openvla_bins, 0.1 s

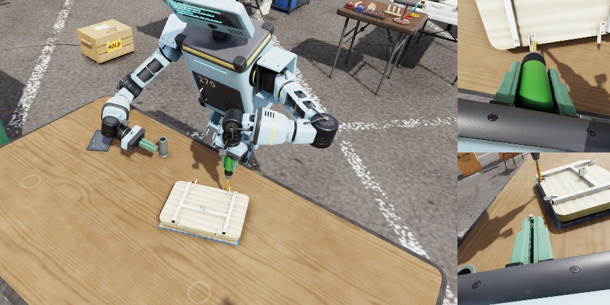R -310 -18 1462, 90 43 -6, -34 60 -73, 3. L 2 52 1342, -6 75 66, -82 -41 39, 33. Base. Camera 1094, 7 -75 -65

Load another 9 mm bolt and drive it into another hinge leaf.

128 128 128 128 128 128 14 128 128 128 128 128 128 53 128 128 128
